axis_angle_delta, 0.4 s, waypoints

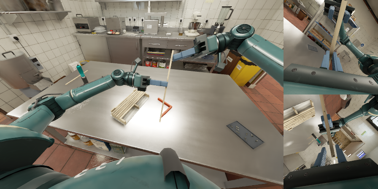R 513 -19 413, -21 92 -34, -87 -1 50, 30. L 455 7 321, 1 -100 0, -86 -1 50, 10. Base. Head 14 42. Camera 110 21 557, 72 18 -67, 24 -97 0

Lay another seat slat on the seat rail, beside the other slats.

right position: 0.0 -4.1 0.0; rotation: -0.56 0.74 -0.37 0.3; gripper: 4.0
left position: 0.1 0.0 0.0; rotation: -0.06 0.00 -1.00 0.4; gripper: 0.0
base: 0.0 0.0 0.0
head: -0.2 0.0
